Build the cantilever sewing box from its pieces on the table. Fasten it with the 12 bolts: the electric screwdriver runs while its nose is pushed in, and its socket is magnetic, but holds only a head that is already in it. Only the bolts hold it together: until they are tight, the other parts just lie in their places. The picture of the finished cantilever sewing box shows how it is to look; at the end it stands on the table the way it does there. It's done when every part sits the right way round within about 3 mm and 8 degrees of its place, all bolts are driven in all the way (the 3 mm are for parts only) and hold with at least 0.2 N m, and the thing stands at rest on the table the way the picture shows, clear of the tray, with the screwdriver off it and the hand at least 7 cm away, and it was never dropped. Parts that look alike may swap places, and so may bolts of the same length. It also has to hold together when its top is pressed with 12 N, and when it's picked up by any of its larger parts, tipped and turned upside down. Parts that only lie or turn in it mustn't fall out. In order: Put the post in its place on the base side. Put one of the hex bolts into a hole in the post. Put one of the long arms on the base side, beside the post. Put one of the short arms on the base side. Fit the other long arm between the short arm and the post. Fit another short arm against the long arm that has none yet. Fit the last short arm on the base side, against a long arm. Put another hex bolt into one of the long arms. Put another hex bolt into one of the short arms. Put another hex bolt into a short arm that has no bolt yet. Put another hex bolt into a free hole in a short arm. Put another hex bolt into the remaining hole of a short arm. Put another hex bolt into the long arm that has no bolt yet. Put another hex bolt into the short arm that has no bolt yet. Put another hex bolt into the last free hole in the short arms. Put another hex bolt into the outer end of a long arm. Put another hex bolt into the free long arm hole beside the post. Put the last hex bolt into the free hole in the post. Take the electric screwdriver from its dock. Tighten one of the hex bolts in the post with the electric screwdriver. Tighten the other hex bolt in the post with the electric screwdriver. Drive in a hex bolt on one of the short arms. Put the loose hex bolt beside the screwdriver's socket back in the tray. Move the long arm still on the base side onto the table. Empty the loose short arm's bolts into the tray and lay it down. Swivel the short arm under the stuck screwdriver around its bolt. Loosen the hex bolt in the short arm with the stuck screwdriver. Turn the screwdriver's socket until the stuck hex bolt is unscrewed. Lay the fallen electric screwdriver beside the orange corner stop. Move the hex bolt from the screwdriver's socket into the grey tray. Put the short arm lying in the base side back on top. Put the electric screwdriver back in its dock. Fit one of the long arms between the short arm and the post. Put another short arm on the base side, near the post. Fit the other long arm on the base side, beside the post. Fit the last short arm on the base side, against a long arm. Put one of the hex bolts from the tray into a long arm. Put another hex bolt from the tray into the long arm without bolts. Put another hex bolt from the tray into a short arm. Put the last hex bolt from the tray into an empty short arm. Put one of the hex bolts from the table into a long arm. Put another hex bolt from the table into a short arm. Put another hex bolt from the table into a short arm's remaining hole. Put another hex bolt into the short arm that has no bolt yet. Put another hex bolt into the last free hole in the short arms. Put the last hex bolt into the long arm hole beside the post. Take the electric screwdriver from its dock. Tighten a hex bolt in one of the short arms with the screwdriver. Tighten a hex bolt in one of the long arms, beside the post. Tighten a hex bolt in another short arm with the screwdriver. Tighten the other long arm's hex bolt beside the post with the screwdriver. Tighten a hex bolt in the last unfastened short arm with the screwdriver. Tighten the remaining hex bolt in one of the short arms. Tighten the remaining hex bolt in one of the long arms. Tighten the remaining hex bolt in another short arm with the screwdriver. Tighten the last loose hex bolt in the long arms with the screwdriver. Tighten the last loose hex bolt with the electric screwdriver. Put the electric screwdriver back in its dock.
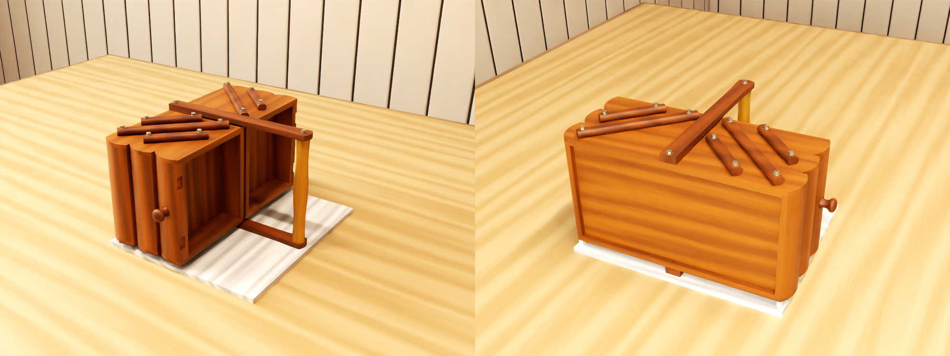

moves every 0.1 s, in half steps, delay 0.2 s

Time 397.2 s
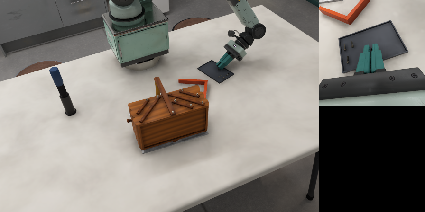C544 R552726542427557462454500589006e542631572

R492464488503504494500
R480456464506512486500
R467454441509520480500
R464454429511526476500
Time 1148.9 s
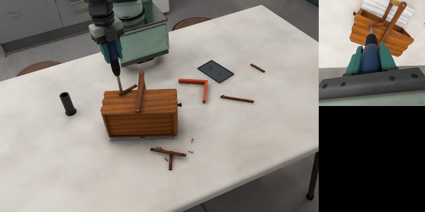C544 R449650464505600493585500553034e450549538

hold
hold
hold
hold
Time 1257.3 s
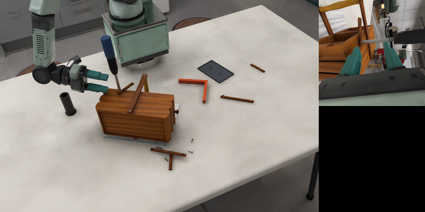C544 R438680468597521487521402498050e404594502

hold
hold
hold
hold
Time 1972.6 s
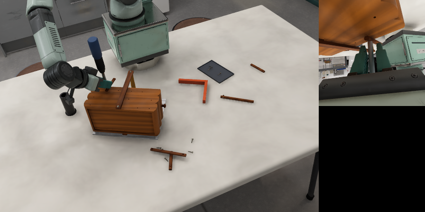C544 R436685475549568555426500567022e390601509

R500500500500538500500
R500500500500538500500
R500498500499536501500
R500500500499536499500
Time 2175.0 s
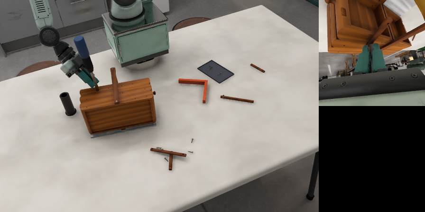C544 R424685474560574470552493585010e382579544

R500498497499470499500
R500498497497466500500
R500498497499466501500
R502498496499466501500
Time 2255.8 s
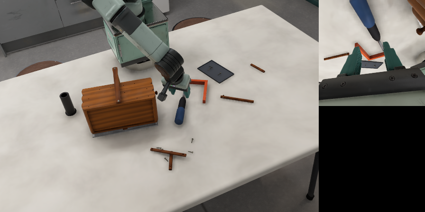C544 R506702476519592533413500549049e441593489

R509496522494564508500
R509502522494564508500
R509506522496566507500
R506510521497564508500
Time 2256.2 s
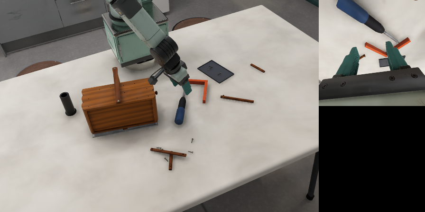C544 R508700481526595517447500585060e448580496

R505512523498564510500
R505514523500564508500
R505516526500566508500
R503516524501564510500
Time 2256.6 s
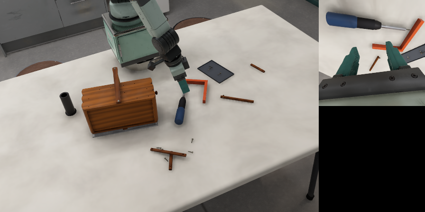C544 R509703485525597502494500600060e464573504

R502516526503564509500
R502518528504564507500
R503518530505564509500
R503518530505564509500
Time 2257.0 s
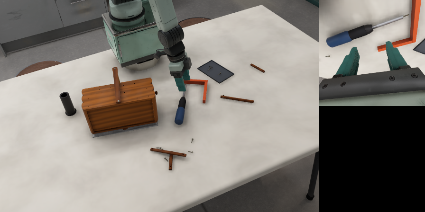C544 R510707491517598492543500590060e482571512

R503518530507564507500
R502518531508564506500
R502518531508564506500
R502518531507564504500
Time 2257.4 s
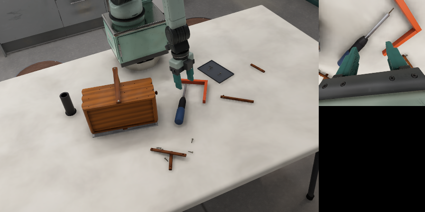C544 R510711497507599491580499560060e495573518

R502518531508562503500
R503518533510562502500
R503516530508556500500
R503522524506546500500
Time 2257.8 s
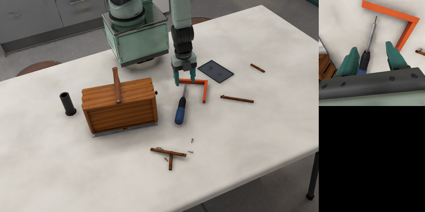C544 R510715504501600495599500514060e502576522

R502526517506532500500
R501526510503516500500
R501524504500506500500
R500514500
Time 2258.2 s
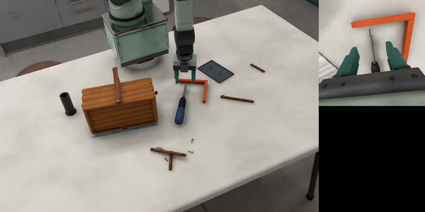C544 R511720509500600500599500483060e505581519

hold
hold
hold
hold
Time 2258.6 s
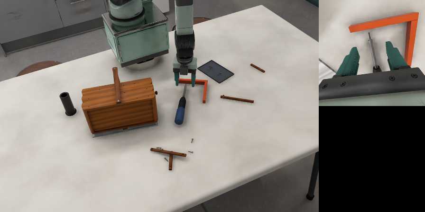C544 R511722509500600500598500482060e505582518

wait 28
R499500501503500500461
R501498507519500496500
R502494514537500493500
R505490520553500489500e468516456
R505486523560500488500
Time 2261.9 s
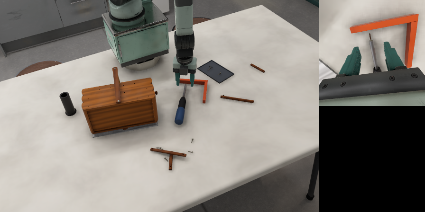C544 R511722510501600509598500482037e502583514

R504484521564500487500
R501484521564500487500
R502488520556500489500
R504494516547500492500
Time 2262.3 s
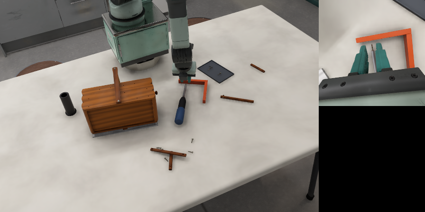C544 R512719515509585551598500482021e495592502

R503504509528500495500
R500514503514500498500
R501520501
R501520501
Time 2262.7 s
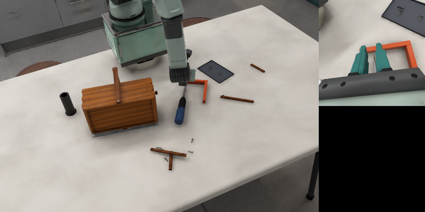C544 R512718518513566574598500483021e493602495

hold
hold
R500500500
hold
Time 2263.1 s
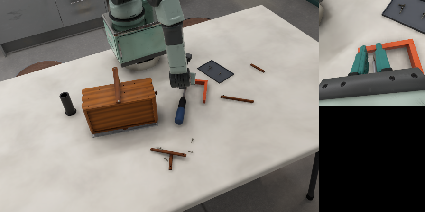C544 R512721518513566574598500482021e493605494

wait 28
R500502500500500500494
R500508500
R500512500
R500512500
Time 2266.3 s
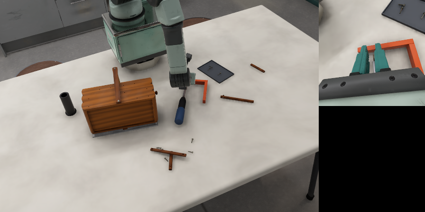C544 R512722518513566574598500482015e493605494

R500510500
R500510500
R500508500
R500506500
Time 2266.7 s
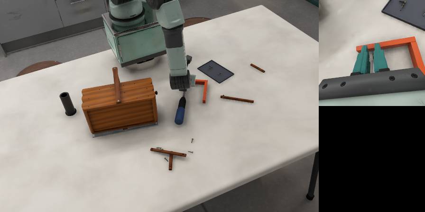C544 R512725518513566574598500482015e493608493

R500504500
R500504500
R500504500
hold
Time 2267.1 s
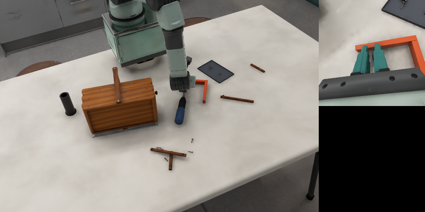C544 R512726518513566574598500482015e493608493

R500502500
hold
hold
Re483500491
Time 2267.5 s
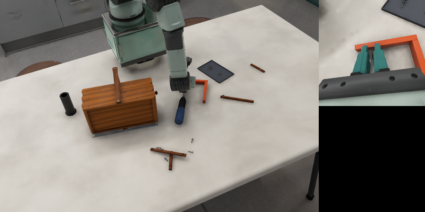C544 R512726518513566574598500482015e493609493

R500500500500500500486
hold
R500500500
hold
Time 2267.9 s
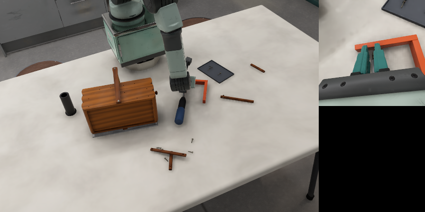C544 R512726518513566574598500483009e491609492

hold
hold
hold
hold
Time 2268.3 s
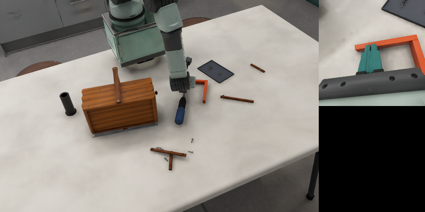C544 R512726518513566574598500482001e491609492

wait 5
R499500501
R500500503
hold
R501498504
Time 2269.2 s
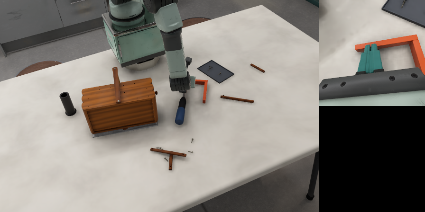C544 R512726518513566574598500482002e491609492

hold
R501500504
hold
R501500504
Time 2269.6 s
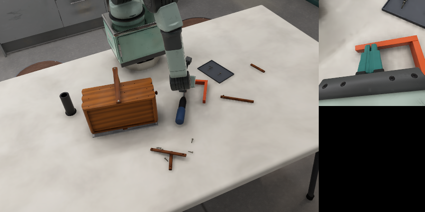C544 R512726519513566574598500482002e491609492

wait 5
Re488502493
hold
R500498506
R501494504
R501492504
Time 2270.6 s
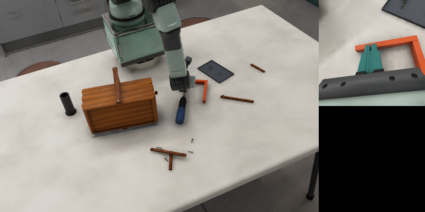C544 R512726519513566574598500482002e490608491

R500490503
R500490503
R500490500
R500490500
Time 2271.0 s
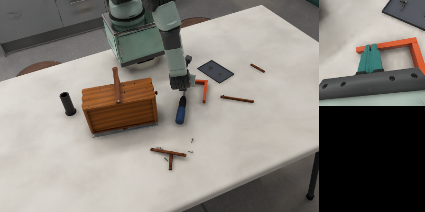C544 R512724519513566574598500482002e489607492

R500492500
R500494500
hold
hold
